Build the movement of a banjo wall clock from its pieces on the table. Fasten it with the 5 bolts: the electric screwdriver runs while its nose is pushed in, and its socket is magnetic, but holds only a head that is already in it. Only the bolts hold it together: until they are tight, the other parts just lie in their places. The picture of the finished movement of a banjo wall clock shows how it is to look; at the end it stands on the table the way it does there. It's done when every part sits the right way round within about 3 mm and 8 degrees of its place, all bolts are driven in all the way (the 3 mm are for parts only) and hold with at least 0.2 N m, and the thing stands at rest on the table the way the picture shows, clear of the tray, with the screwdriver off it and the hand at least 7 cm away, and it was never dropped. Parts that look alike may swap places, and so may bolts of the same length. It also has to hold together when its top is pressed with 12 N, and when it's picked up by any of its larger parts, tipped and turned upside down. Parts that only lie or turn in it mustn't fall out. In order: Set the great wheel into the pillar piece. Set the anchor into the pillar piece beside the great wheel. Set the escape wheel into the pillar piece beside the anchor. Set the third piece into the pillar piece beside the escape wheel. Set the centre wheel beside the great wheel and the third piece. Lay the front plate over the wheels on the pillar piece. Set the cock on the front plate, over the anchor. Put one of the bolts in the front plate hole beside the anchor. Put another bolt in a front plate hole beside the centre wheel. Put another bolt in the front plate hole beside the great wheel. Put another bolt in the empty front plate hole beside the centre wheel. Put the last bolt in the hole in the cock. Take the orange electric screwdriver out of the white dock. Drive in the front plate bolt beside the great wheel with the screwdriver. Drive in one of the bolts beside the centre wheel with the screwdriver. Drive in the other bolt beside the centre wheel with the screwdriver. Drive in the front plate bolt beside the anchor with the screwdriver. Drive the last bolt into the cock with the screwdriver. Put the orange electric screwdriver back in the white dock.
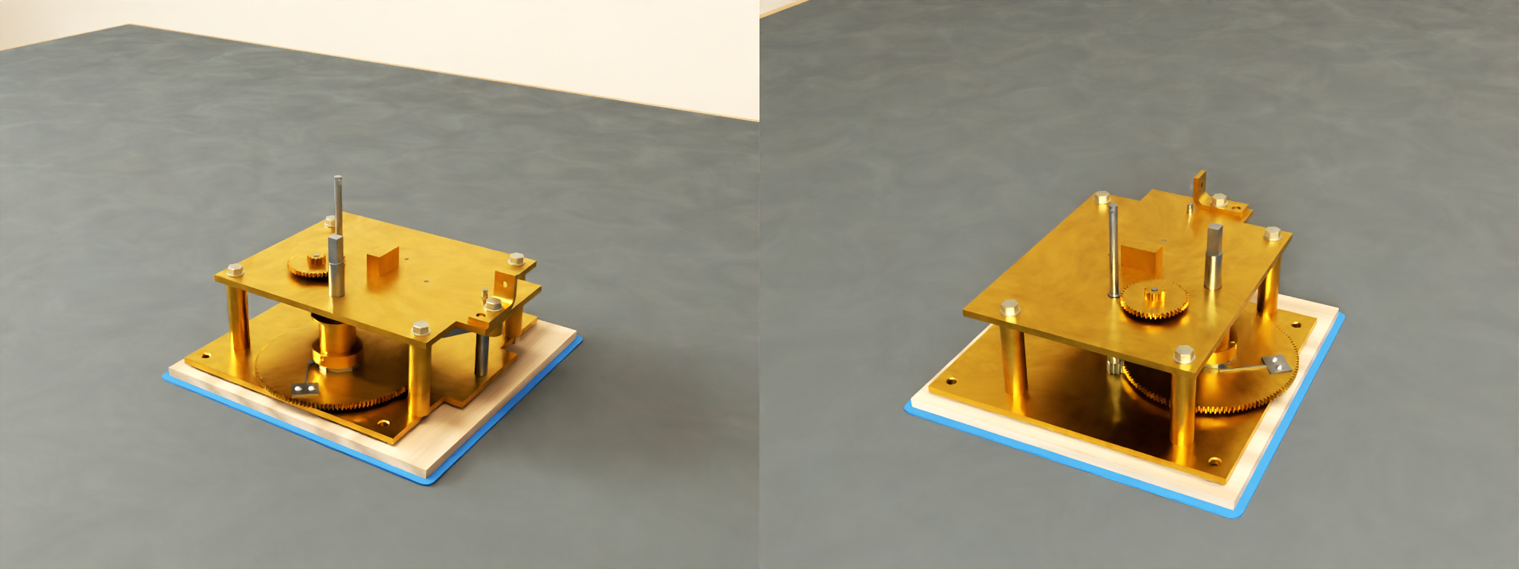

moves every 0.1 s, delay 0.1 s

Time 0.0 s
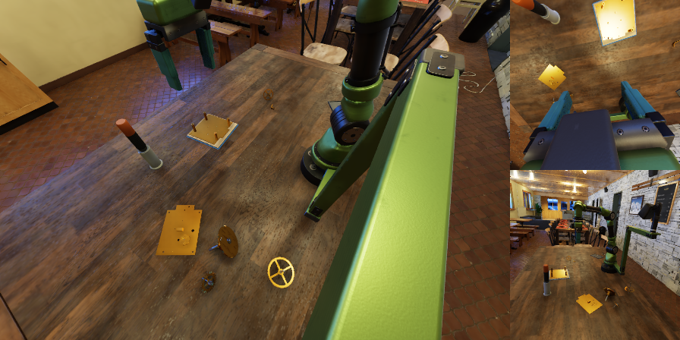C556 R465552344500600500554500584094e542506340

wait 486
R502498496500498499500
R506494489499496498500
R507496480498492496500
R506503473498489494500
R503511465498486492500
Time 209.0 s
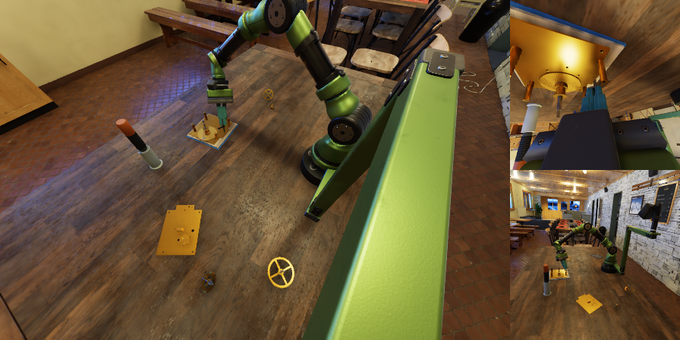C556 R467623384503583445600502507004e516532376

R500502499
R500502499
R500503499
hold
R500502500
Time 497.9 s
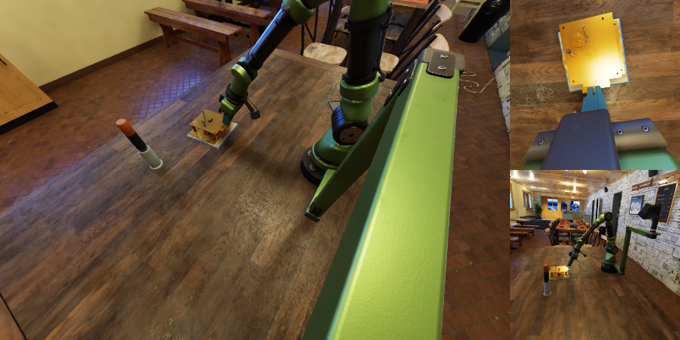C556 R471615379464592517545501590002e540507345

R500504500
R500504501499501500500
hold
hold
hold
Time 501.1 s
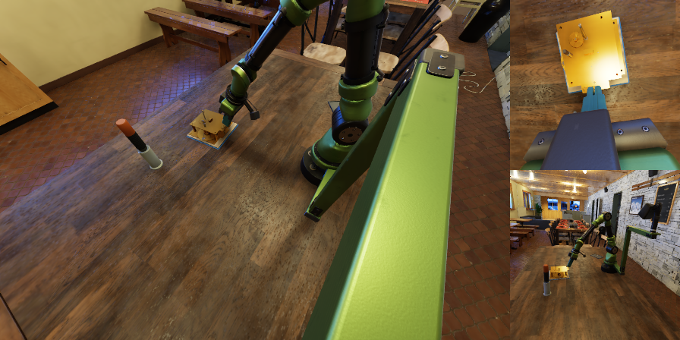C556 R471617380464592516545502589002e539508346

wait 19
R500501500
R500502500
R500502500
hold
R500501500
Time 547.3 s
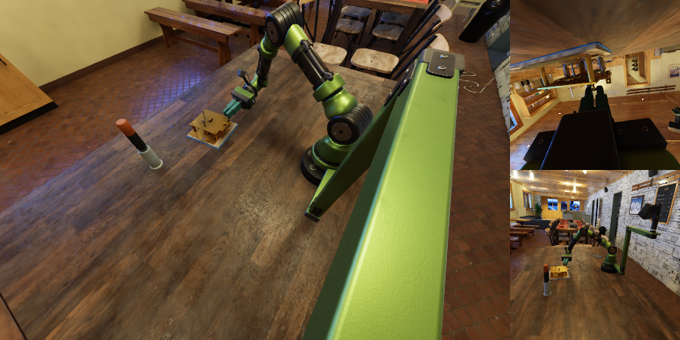C556 R469617392436523427575500434008e518542388

hold
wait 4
R500501500
hold
R500502500
R500503500
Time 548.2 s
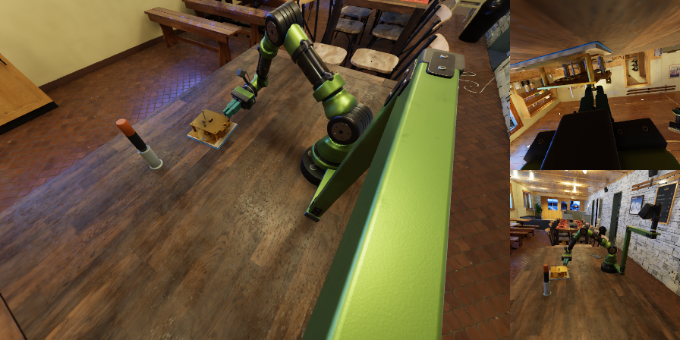C556 R469617392436523427575500434008e518542388

hold
R500502500
R500502500
R500502500
hold
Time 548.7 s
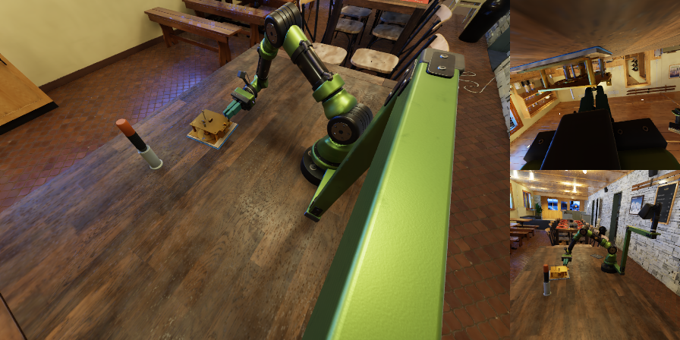C556 R469618392436523427575500434008e517543388

R500502500
hold
hold
R500501500
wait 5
Re518495512
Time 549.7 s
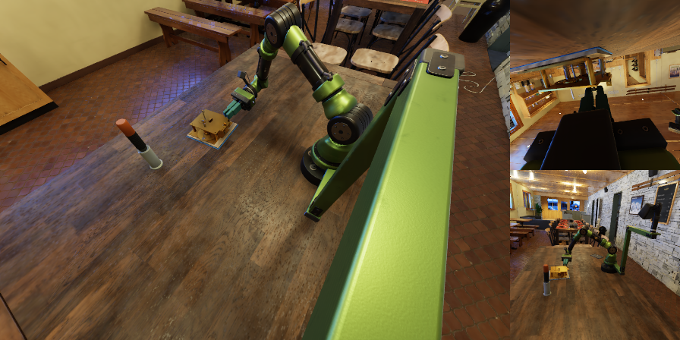C556 R469618392436523427575500434008e517543388

hold
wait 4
R500500500500500500514
R500500500500500500506
hold
hold
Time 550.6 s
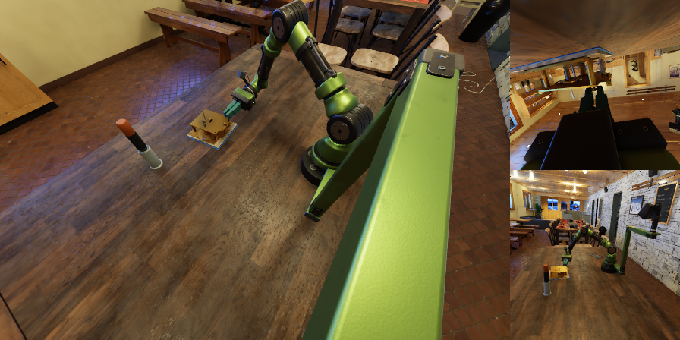C556 R469618392436523427575500434008e522542391

hold
hold
R502499502
R506497506
R509494510500500500505
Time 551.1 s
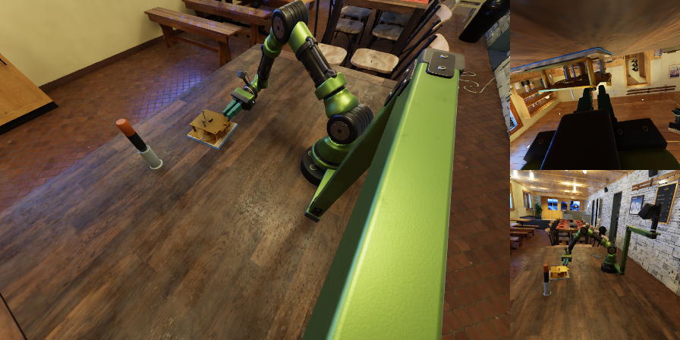C556 R469618392436523427575500434014e522542391

R510491511
R510486509500500500522
R507480506
R504480503500500500526
R502484501
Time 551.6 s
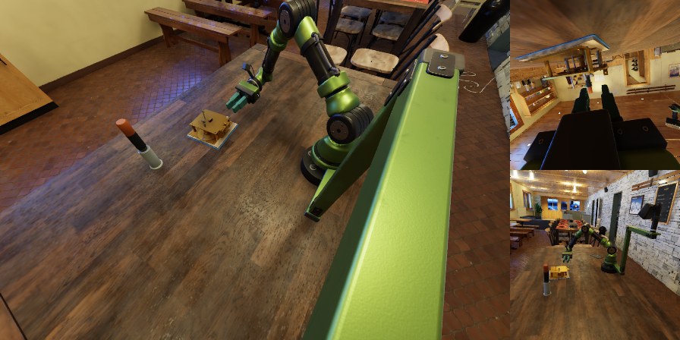C556 R474612397436523427575500434033e527538392

R501491501
hold
R500499500
hold
hold
hold
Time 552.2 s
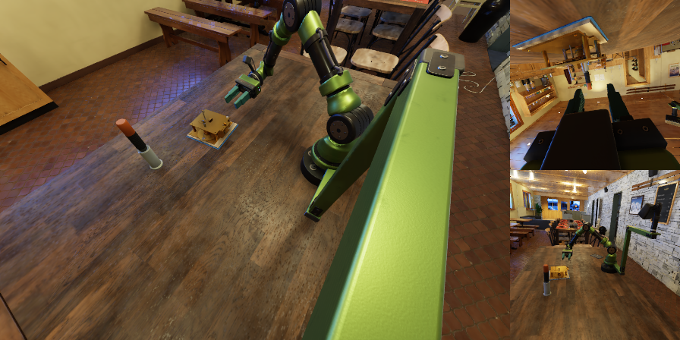C556 R475607398436523427575500434044e528535391

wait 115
R502499503501500500500
R506495509503501501500
R514492516506503501500
R524492523511505501500
R531494527514506501500
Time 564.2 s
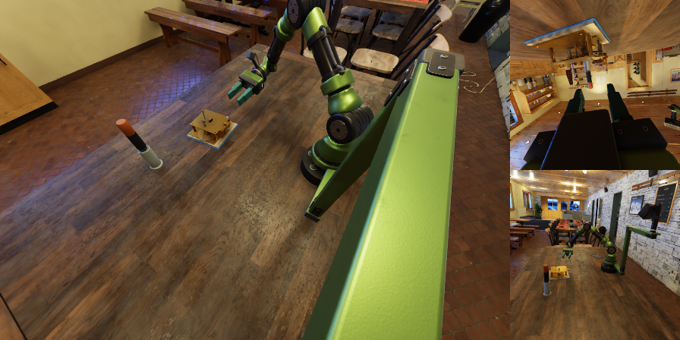C556 R479605403433527431573505432044e531534391

R533496529516506501500
R534499529517506500500
R536499529518506499500
R537499528518505498500
R538501527518504497500
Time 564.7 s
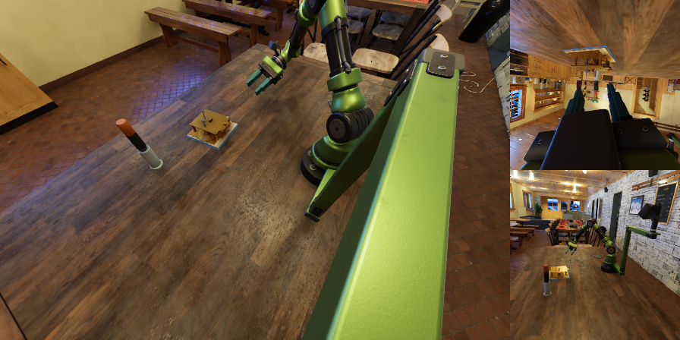C556 R495603417427544448566526429044e541526389

R541502524518504495500
R543503521517504494500e510490492
R545504520517503494500
R547504520517502493500
R550503519516502491500
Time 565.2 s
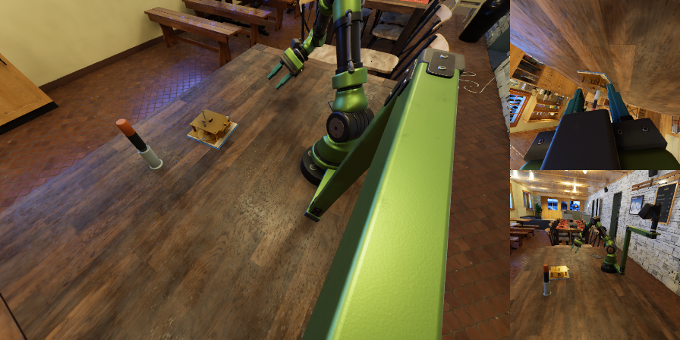C556 R520605430429565473564544437044e548521385

R553503514515501489500
R555504510515501488500
R555505507514500487500
R554505504512499486500
R553505501510499486500
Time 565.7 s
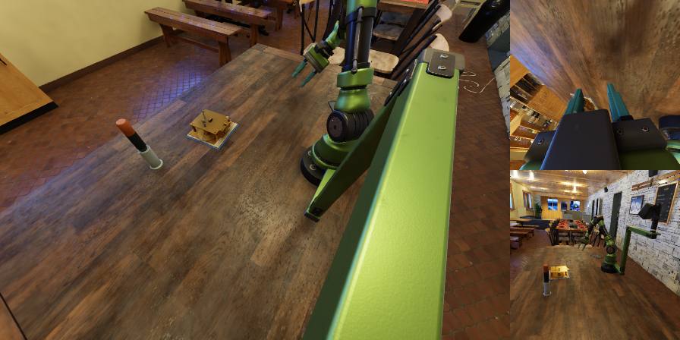C556 R549607437444583495573546449044e554517381

R554505498509499485500
R553506494507498484500
R553507490505497484500
R554509488503497484500
R553510486501497484500
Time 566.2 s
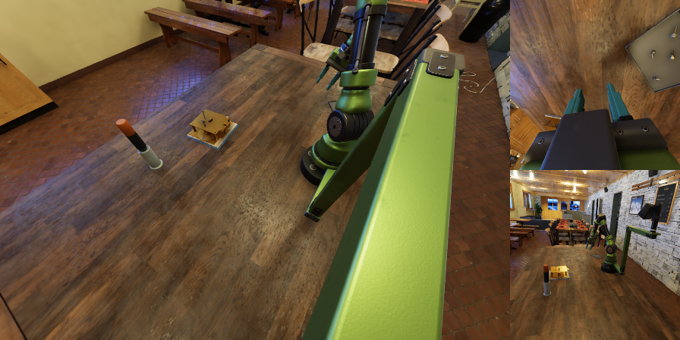C556 R578610434469595505585530458044e558514377

R551510483499496484500e500502503
R548511480498496485500
R542514478497497486500
R533514480496498489500
R521513486497498493500
